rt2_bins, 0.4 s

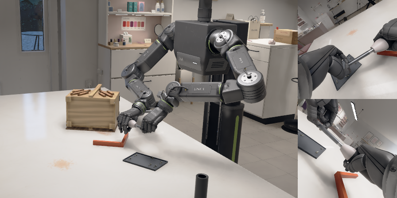R 493 108 66, 43 25 -87, 79 37 50, 0, tips 13 39 102, 16 46 104, 5 27 96, -11 39 103, -24 40 90. L 452 220 94, 5 -22 -97, -98 -22 0, 0, tips 13 -36 89, 16 -45 92, 5 -37 52, -9 -37 47, -19 -35 42. Base. Camera 1152 1484 622, -47 -84 -26, -88 48 4

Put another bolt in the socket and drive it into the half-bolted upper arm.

0 128 130 128 128 128 128 255 128 128 128 128 128 128 128 128 128 128 128 128 128 128 128 128 128 128 128 128 128 255 128 128 128 128 128 127 128 128 128 128 128 128 128 128 128 128 128 128
